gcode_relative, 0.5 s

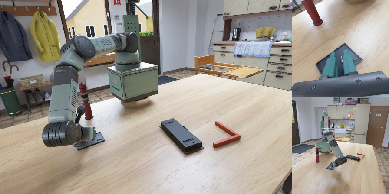R 253 -374 801, -66 49 -57, 59 81 1, 19. Camera 888 -491 1195, -78 50 -37, 56 82 -6

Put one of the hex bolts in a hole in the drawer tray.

G91 G1 X0.1 Y-0.2 Z-4.4
